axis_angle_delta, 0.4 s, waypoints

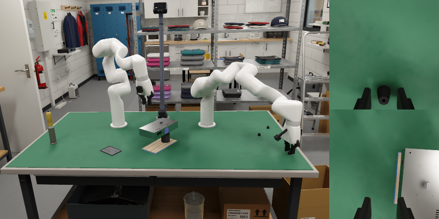R 326 -66 271, -16 10 -98, 51 86 0, 34. L 516 773 35, 0 0 -100, -94 -35 0, 34. Camera 2058 201 797, -94 -8 -32, -8 100 -3

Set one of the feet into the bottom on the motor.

right position: 0.0 0.0 0.0
left position: 0.0 0.1 -0.4; rotation: 0.49 0.86 -0.11 0.5; gripper: 0.9
